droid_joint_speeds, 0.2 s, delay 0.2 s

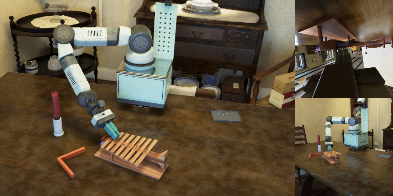R joints 74 84 47 122 50 14 14, 409 -38 79, 49 75 -45, -85 53 -4, 6. Camera 1684 339 1072, -84 -16 -51, -21 98 4

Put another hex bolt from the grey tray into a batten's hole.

[0.19, 0.24, 0.17, 0.08, 0.04, -0.34, -0.11, 1.00]
